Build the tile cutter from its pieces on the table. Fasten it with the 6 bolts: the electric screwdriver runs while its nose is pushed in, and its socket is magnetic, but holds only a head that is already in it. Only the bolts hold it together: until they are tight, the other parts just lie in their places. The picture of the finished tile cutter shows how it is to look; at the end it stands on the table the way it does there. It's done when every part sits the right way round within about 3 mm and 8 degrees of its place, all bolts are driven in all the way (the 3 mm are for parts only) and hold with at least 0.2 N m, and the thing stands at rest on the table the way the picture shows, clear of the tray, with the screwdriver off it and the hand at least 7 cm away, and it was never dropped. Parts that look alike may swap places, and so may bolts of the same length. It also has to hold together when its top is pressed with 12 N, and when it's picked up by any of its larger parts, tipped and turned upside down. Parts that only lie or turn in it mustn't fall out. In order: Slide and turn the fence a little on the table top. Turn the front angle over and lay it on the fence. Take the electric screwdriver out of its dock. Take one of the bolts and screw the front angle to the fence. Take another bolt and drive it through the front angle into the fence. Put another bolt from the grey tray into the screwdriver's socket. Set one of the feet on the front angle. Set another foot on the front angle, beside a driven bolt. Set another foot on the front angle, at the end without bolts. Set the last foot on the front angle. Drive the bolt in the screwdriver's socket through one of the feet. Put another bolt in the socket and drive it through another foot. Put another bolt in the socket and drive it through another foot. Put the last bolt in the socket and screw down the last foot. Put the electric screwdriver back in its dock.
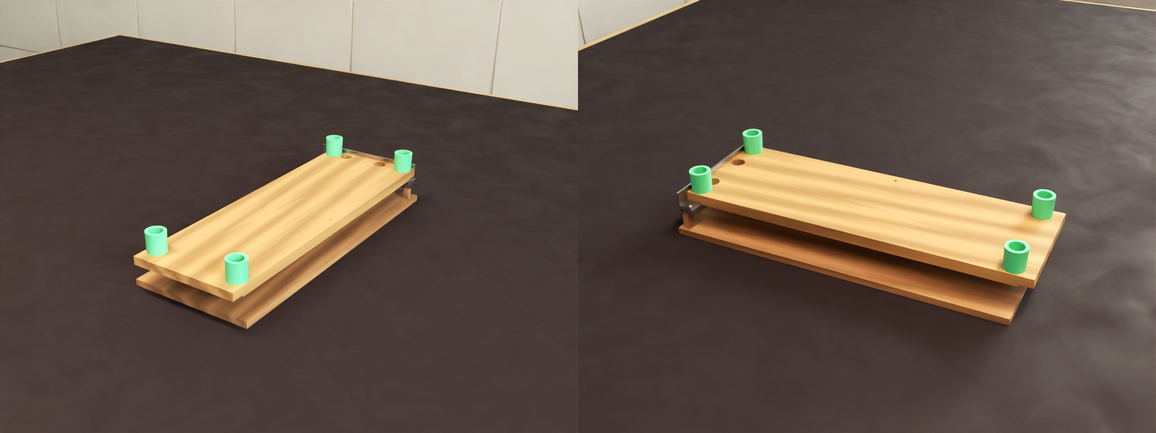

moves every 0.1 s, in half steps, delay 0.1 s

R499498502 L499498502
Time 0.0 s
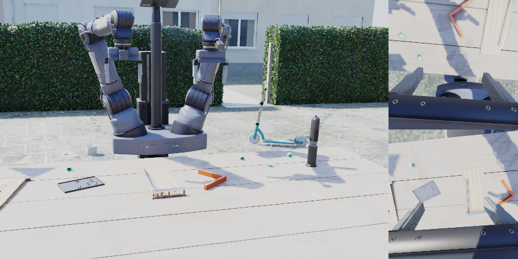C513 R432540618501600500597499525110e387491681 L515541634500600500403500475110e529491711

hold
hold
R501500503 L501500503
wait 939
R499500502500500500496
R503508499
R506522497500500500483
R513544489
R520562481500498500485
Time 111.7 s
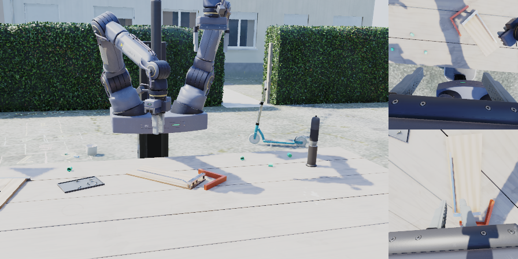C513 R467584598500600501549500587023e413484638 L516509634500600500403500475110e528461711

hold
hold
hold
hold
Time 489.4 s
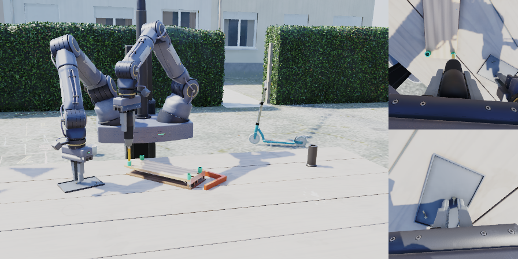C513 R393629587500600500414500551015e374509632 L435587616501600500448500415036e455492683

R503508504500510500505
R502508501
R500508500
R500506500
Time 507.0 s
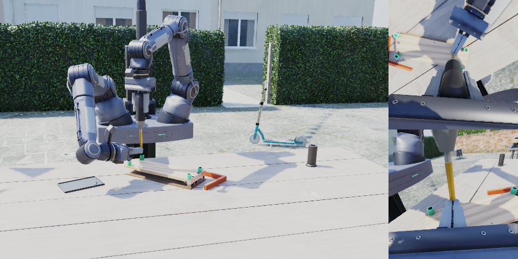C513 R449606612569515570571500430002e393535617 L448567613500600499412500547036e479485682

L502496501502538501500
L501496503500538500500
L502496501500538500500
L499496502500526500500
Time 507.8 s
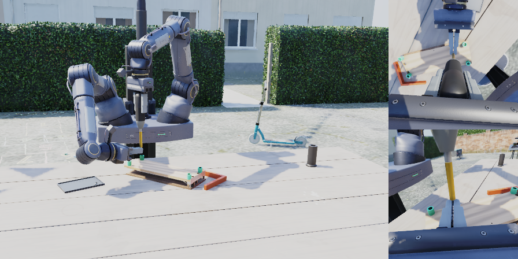C513 R448606612569515570571500430002e393535617 L448567612500600500432500573036e480486681

hold
hold
hold
hold
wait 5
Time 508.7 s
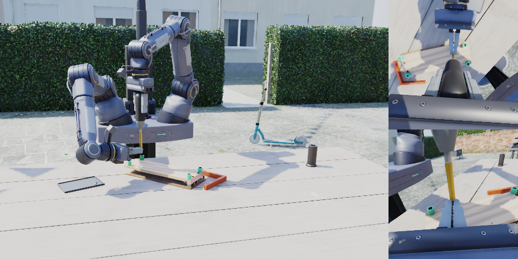C513 R448606612569515570571500430002e393535617 L448567612500600500432500573036e480486681

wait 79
R501500503498500499515
R501500503498500499510
L501496503
hold
hold
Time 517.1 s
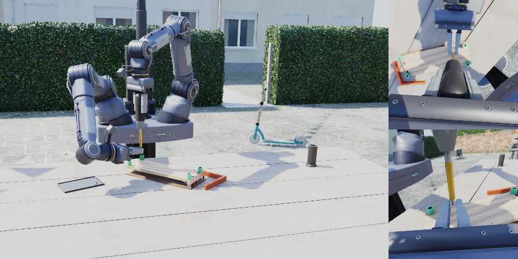C513 R448606612570515570571499430012e393535617 L448567612499600500432500573036e481486681

hold
R497496498 L503494502
R487494490 L504490500
R477494480 L513490493
R468492468499500502500 L530498483
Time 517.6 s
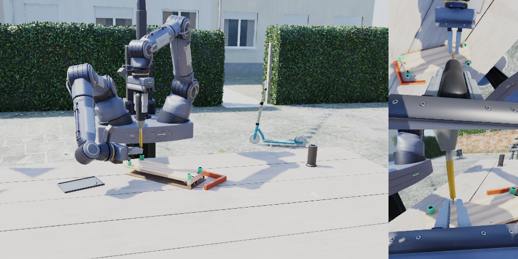C513 R446606611570515570571499430012e391536617 L449566612499600500432500573036e481486680

R463496463494500503500 L548506472
R466508467482498508500 L562508468
R472516477473496512500 L568508465
R478516486470496513500 L569508468
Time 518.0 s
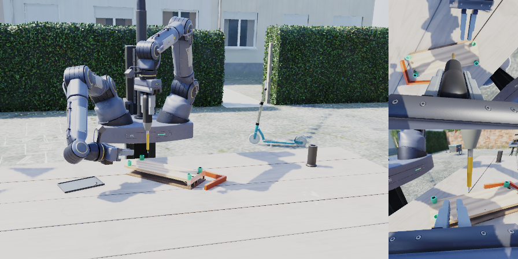C513 R438607603568525569572496430012e389535617 L460568605499600500432500573036e486488676

R480518486467496514500 L569510468
R478518486467494514500 L568512465
R477518485466494515500 L568514460
R478518486468494516500 L566516459
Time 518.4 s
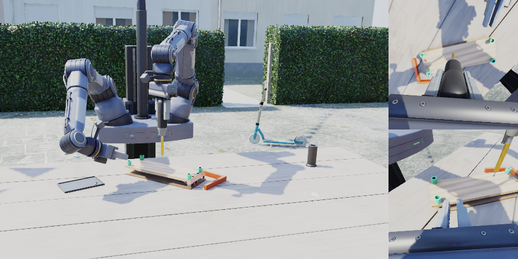C513 R433611599562548563575488435012e390527620 L474571596499600500432499573036e491493670

R477518485468492516503 L568518460
R476516486469490515500 L564516463
R472516484468492516500 L561512465
R473516483468490516496 L554508469
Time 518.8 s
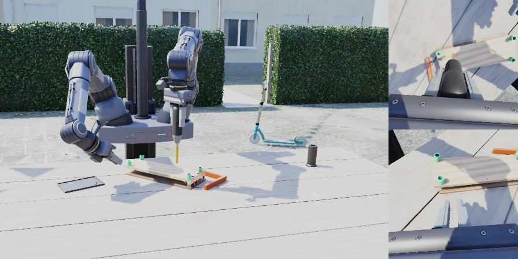C513 R428615596551568552580483443015e392520623 L489576587499600500432499573036e496501663

R476516482470490517500 L542506478
R475516484471490518500 L527500485
R472514484471488518505 L516496493
R473514483471488518500
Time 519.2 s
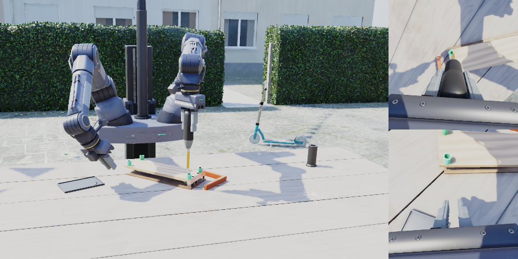C513 R422619592537585538587483453010e396514626 L497577581499600500432500573036e498505659

R473516483470488520500e528480516
R473516483470488520500
R476514482473488519500
R473514483473488519500
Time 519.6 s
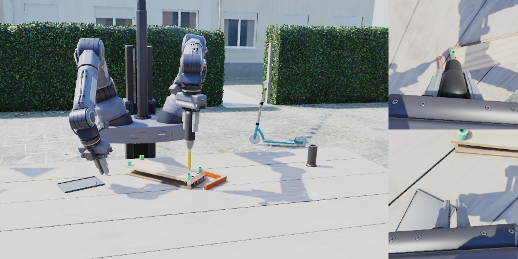C513 R416623587521595521593487465010e401509630 L497577581499600500432500573036e498505659

R473512483475488520500
R475508484477488521500
R480508486481490517500
R486506492487494511500
